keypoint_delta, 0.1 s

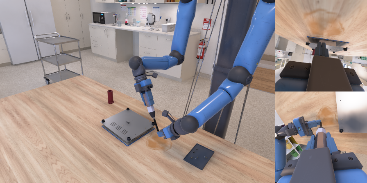R 60 485 854, 31 87 -39, -54 50 67, 33. L 120 628 778, -45 69 57, -78 0 -63, 1. Base. Camera 694, 0 44 90, 100 0 0

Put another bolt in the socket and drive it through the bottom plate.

R504502496493506507504496493 L500499500502498503495498498 B500500500
